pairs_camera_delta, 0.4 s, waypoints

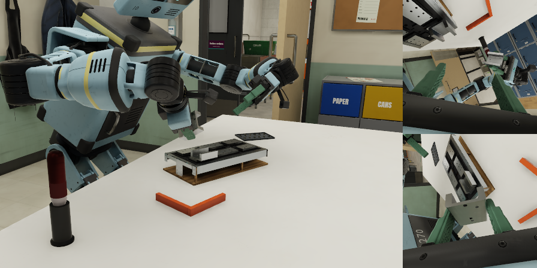R -32 -23 930, 22 42 88, 16 88 -45, 52. L 125 -88 1124, -71 56 -42, 27 -35 -90, 79. Base. Camera 422, 2 -97 -25

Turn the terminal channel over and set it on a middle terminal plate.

R: position x=+57 y=-60 z=+87 rotation rx=+9.7 ry=+8.5 rz=-22.0 grip=-10 | L: position x=-13 y=-13 z=-29 rotation rx=-16.1 ry=+1.2 rz=+6.9 | base forward=+0 left=+0 turn_left=+0.0
